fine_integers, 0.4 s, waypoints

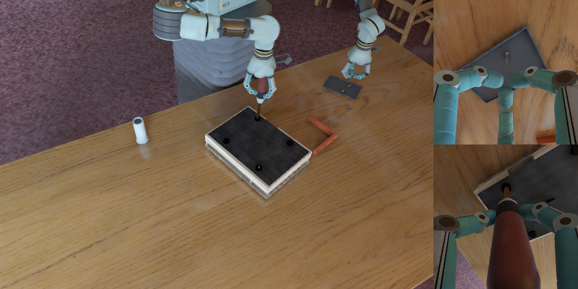R 472 -194 203, 2 0 -100, 57 -82 1, 24, tips 0 -20 144, 25 12 146, -9 8 141. L 537 306 59, 0 0 -100, 96 28 0, 9, tips 0 12 133, 11 -6 133, -11 -6 133. Base. Camera 1080 -874 1002, -49 40 -77, 62 78 1
47199,-19427,20298,29984,9302,302,2442,0,-2019,14382,2547,1165,14560,-950,802,14113,53734,30585,5915,-18798,-25153,29,890,0,1234,13281,1102,-595,13293,-1079,-630,13269,0,0,0

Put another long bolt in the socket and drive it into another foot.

47274,-19520,19111,29988,9130,172,1011,0,92,13248,-978,-596,12442,984,-564,12600,53851,30562,5835,-18791,-25142,33,870,0,1240,13306,1072,-568,13308,-1029,-651,13272,24,60,4
